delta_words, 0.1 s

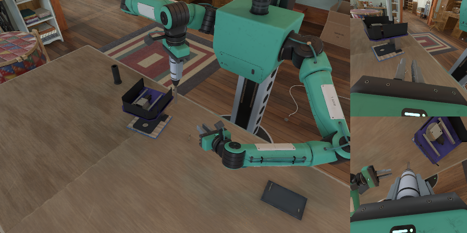R -6 516 751, -1 100 0, -47 -1 88, 36. L 95 730 672, -42 27 87, 91 9 41, 15. Base. Camera 883, -1 70 71, 100 2 0

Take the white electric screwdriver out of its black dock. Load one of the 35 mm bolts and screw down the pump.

R left 49 up 14 away 21 tipaway 0 close 10 L right 38 down 12 near 30 tipnear 15 cw 5 tipright 1 close 5 B500500500
